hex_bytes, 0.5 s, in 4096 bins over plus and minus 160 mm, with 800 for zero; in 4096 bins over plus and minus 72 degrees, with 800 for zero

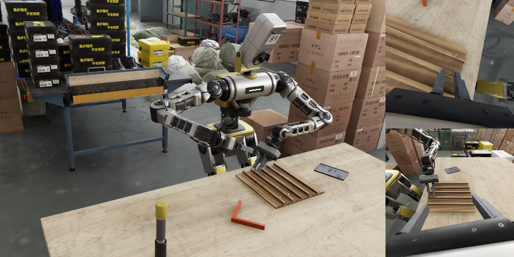R 230 656 1350, 78 46 43, 56 -20 -80, 100. L 354 859 1556, -53 75 -40, -63 -3 78, 20. Base. Camera 897, 2 39 92, 100 -5 0

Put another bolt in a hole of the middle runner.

8008008008008008001798317EB7807FF7FA7FFD17800800800
